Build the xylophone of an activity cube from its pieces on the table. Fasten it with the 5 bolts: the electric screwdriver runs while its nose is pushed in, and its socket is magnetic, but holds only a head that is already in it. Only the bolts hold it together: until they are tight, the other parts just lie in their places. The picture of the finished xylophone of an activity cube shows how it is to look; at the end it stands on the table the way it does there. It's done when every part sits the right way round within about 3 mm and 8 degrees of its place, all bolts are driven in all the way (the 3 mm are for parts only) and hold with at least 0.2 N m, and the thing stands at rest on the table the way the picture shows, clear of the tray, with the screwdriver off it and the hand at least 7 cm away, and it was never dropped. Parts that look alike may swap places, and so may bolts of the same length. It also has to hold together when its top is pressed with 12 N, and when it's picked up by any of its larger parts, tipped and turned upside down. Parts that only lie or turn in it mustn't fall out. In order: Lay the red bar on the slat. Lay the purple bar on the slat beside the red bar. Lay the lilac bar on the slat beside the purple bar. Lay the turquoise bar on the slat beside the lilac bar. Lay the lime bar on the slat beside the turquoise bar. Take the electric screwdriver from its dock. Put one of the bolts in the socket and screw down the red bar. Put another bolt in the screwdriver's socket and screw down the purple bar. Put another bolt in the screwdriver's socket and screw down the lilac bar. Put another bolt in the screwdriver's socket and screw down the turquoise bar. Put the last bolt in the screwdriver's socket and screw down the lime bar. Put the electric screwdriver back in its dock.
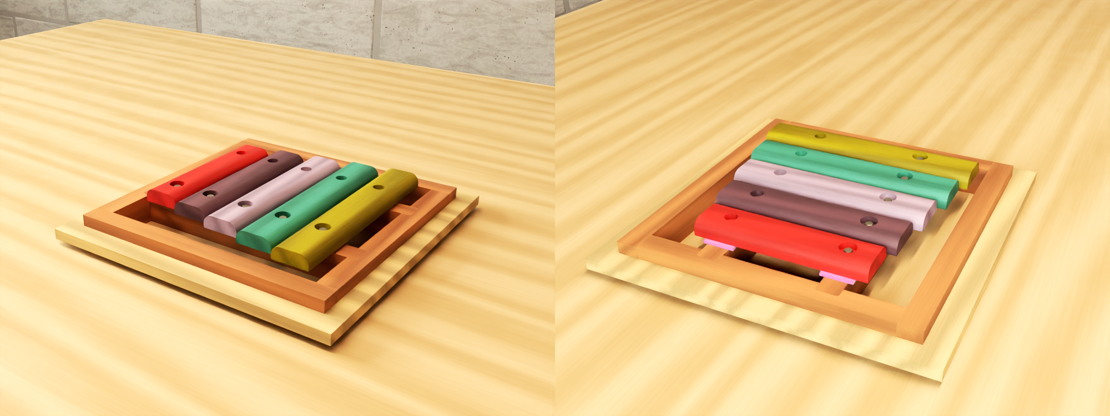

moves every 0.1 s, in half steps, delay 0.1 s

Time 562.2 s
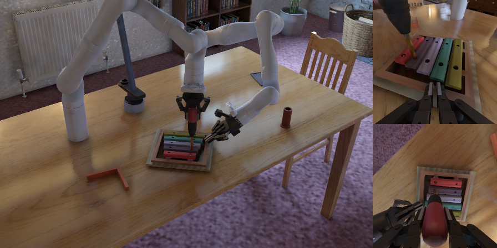C533 R509732612499600500400499505035e443624645 L527770630422561486484502599006e590662692

hold
hold
hold
hold
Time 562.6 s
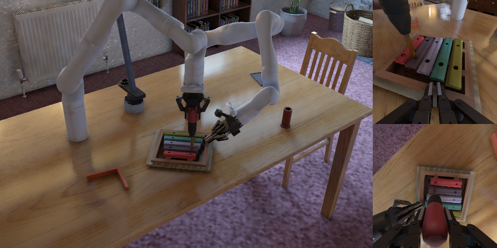C533 R509732612499600500400499504035e443624645 L527770630422561486484502599006e590662692

hold
hold
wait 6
R501510502
R501506502
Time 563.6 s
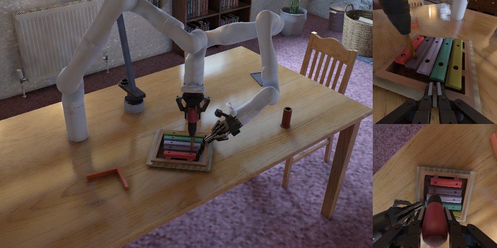C533 R509732612499600500400499505035e443624645 L527770630422561486484502599006e590662692

R501498502
R498490501
R498480501
R500468500
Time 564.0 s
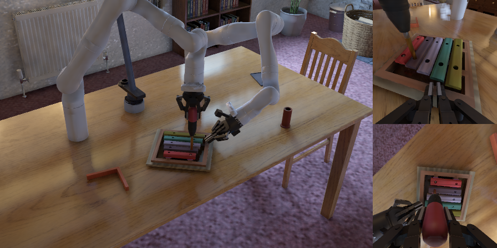C533 R509731612499600500400499505035e443624645 L527770630422561486484502599006e590662692

R502464499
R500478497500500500500
R499488498
hold
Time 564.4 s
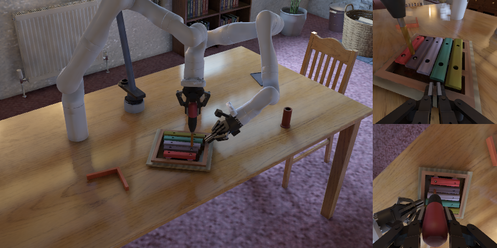C533 R509726612499600500400499505035e441622645 L527770630422561486484502599006e590662692

hold
R500500500
hold
hold
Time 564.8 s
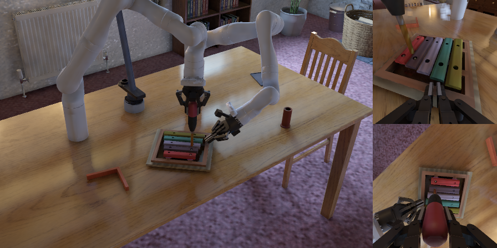C533 R509726612499600500400499505035e440622645 L527770630422561486484502599006e590662692

hold
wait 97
R501490502 L503496503
R501480504502498499500 L508484503
R505468517503492492500 L516460510506494500500
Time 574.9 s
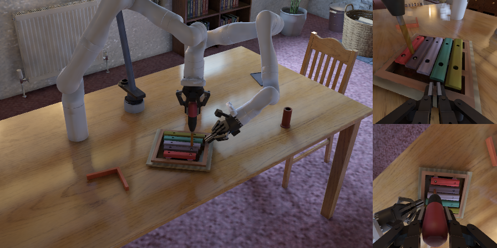C533 R509725612499600500400499505035e440622645 L528770631422561486484501599006e590661693

R508462536507482483500 L524438519513490499500
R513460563510472472500 L532430530524480497500e465424530
R515464583512464465500 L534434539537472497500
R519468595511460461500 L535440546543466497500
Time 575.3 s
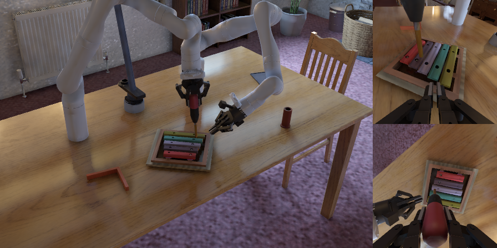C533 R511719620510599505401510493035e432617645 L532759634424563486475492597006e586651698

R524472596510460460500 L532444552543462497500
R524476591507466462500 L533446556543460497500
R522484579504472465500 L533450556544460496500
R517496559503478473500 L535452555544460496500
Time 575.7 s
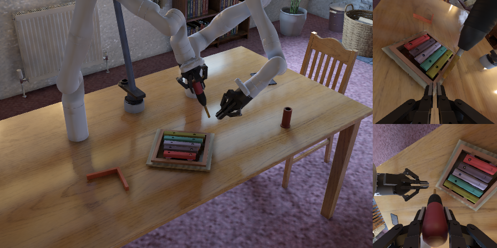C533 R516713642536591519415541466035e414609645 L540745646430570486447462576006e573632708

R515510535502488485500 L533450556541460496500
R513514515 L532452557541458496500
R509514508 L533452559541458496500
R505506503 L532454560539458495500
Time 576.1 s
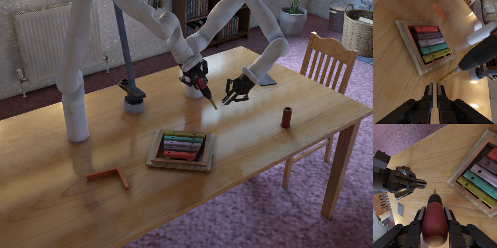C533 R519715649543587523422549460035e415610644 L547735658436576488427445541006e562621716

R501502502 L533456559537456494500
L533456559539454495500
L532458560539454495503
L532456560536454495500
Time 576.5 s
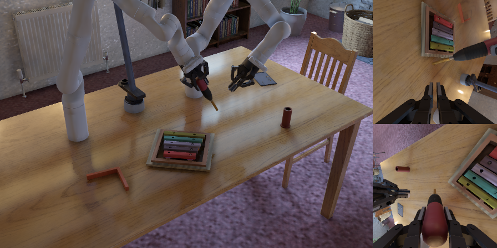C533 R520716649543587523422549460035e415610644 L553726669442581489419442504006e554616721

L530456561534454494500
L533458564534450494500
L535464567534448494500
L538470570534448494500
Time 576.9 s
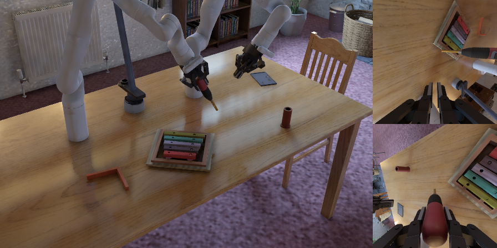C533 R520716649543587523422549460035e415610644 L560717682449585490423450460008e544611728

L538474573534448494500
L539482578532446494500
L540490579530444492500
L540502579530442492500
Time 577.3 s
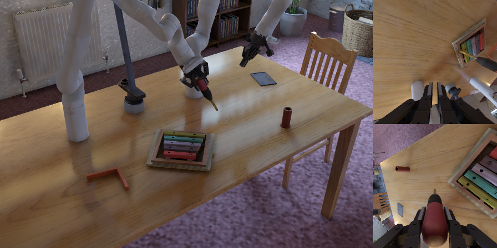C533 R520716649543587523422549460035e415610644 L568711698456590492446467423008e538608734

L540510579529442493500
L542520578526442493500
L539528575525444492500
L539536572526442490500
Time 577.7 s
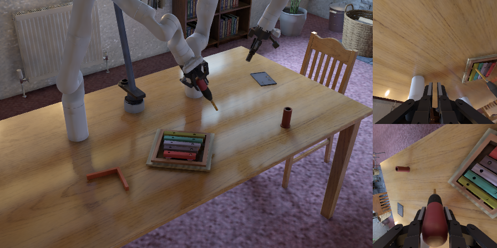C533 R520716649543587523422549460035e415610644 L578714717465593493489489401008e536607737

L540542569523440490500
L537546566522440491500
L536550565520440490500
L534552563519440488500
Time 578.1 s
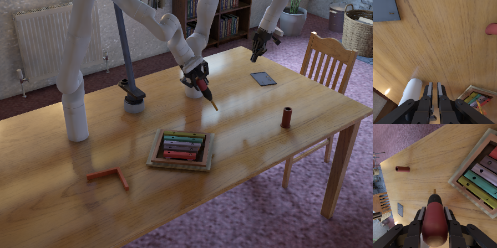C533 R520716649543587523422549460035e415610644 L586723732472596495533505406008e540608737

L534550566518440490500
L536550565516440488500
L536552565516438488500
L534552566514438488500
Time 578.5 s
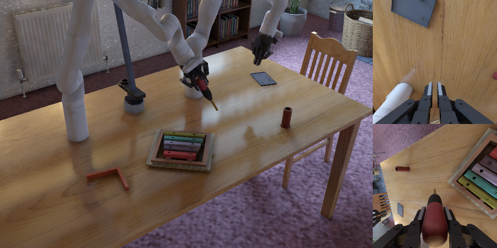C533 R520716649543587523422549460035e415610644 L593734747481598497571511431008e547610735

L534552566511438488500
L534552566511438488500
L534554563509438489500
L534556563508438488500
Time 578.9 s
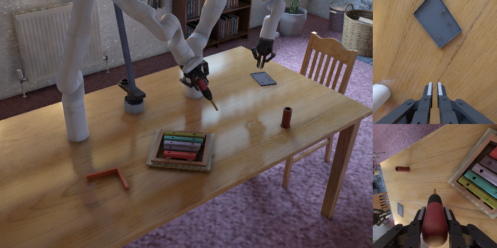C533 R520716649543587523422549460035e415610644 L600746761489599498595510472008e558615734

L533558562507438486500
L530562556504446489500
L529564551503460492500
L522562537502476493500
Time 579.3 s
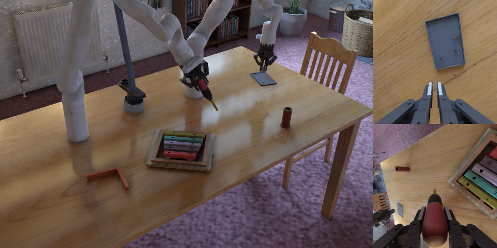C533 R520716649543587523422549460035e415610644 L606757773497600499599503510008e568620736

L513554521
L505540509500498497500
L501526502
L502514499
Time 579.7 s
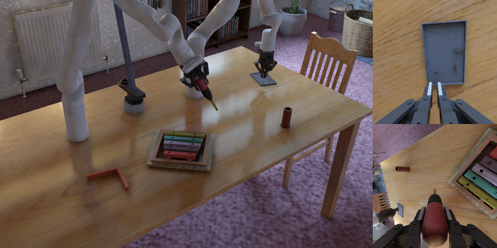C533 R520716649543587523422549460035e415610644 L609768779499600500598501522008e578627740

hold
hold
hold
hold
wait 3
